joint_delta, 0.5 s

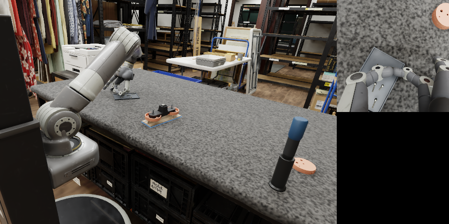R joints 8 46 51 77 -49 105 -78, 545 264 12, -38 10 -92, 10 99 6, 0, tips 0 -11 158, 30 108 169, 0 8 160, -30 115 165. Torso joints 465. Base. Camera -236 -680 427, 75 53 -40, 60 -80 7

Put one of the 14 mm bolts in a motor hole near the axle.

R479505484445472562462500t500509494i500490506m500485491r500485510 B500500500
